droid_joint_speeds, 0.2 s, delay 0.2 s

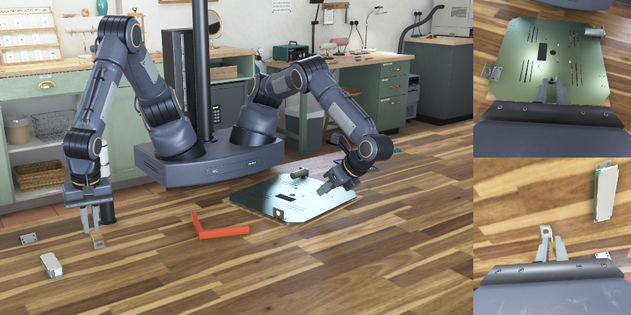R joints 25 34 -29 92 -3 49 -36, 342 -527 57, -13 2 -99, -14 -99 0, 12. L joints -17 77 -32 48 23 105 12, 494 96 64, -70 -13 -71, -19 98 0, 16. Torso joints 480. Base. Camera 1546 -836 614, -81 50 -31, 53 85 -2

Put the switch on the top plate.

[0.00, 0.00, 0.00, 0.00, 0.00, 0.00, 0.00, 0.89, 0.03, 0.05, 0.01, -0.02, 0.00, -0.04, -0.01, 0.89, 0.000, 0.000, 0.000, 0.00]
